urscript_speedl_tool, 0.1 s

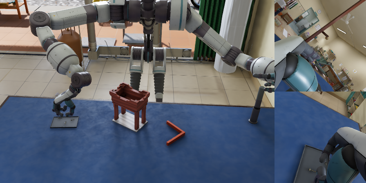R -407 997 1261, 2 99 -11, -99 4 16, 2, tips 24 42 133, 27 75 136, 9 54 93. L 646 760 1252, -100 -5 -4, -4 14 99, 119, tips 22 14 152, 29 -125 155, 6 -130 154. Base. Camera 1803, 0 55 83, 100 0 0

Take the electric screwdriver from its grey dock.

speedl(in_tool([0.000, 0.000, 0.000, 0.00, 0.00, 0.00]), a=5) # right
rq_move(250) # right
set_thumb([0.000, 0.000, 0.000]) # right
set_index([0.000, 0.000, 0.000]) # right
set_middle([0.000, 0.000, 0.000]) # right
speedl(in_tool([-0.164, 0.027, -0.123, -0.69, -0.11, -0.34]), a=5) # left
rq_move(0) # left
set_thumb([0.000, 0.000, 0.000]) # left
set_index([0.000, 0.000, 0.000]) # left
set_middle([0.000, 0.000, 0.000]) # left
set_base([0.000, 0.000, 0.00])
